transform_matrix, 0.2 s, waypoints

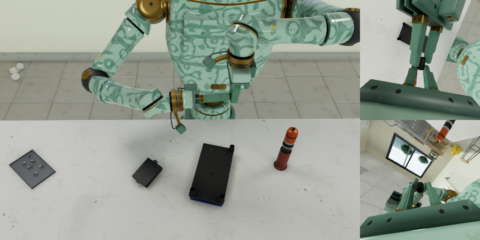R 416 -23 1105, -3 100 7, -71 3 -71, 33. L 415 2 1111, -1 0 -100, -100 0 1, 19. Base. Camera 1143 -168 1772, -69 2 -72, 1 100 1
right matrix: 0.705 -0.708 -0.031 0.416 0.070 0.026 0.997 -0.023 -0.705 -0.706 0.068 1.105; gripper: 0.033
left matrix: -0.001 -1.000 -0.006 0.415 -1.000 0.001 0.000 0.002 0.000 0.006 -1.000 1.111; gripper: 0.019
base: 0.000 0.000 0.000

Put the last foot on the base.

right matrix: 0.705 -0.708 -0.030 0.416 0.069 0.026 0.997 -0.023 -0.705 -0.706 0.067 1.105; gripper: 0.000
left gripper: 0.000
